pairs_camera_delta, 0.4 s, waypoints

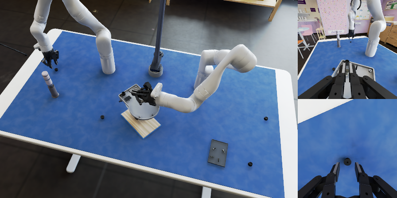R -664 -244 1703, -2 59 81, 56 -66 50, 38. L -71 -33 1324, -84 -21 51, 49 -70 52, 7. Camera 1309, 2 -59 -81

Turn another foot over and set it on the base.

R: rotation rx=-0.1 ry=+0.0 rz=+0.0 | L: position x=-48 y=-17 z=+22 rotation rx=-0.1 ry=-0.1 rz=-0.2 grip=+1
